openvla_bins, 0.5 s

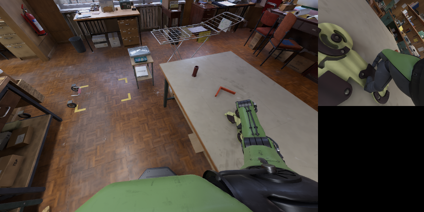R 581 169 720, -8 79 60, 96 22 -16, 20, tips 18 23 107, 17 71 107, 6 45 63, -10 42 56. Base. Head -5 54. Camera 1448, 0 -59 -81

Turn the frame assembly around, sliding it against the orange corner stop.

133 120 134 132 113 105 14 128 128 128 128 128 128 128 128 128 128 129 128 128 128 128 128 128
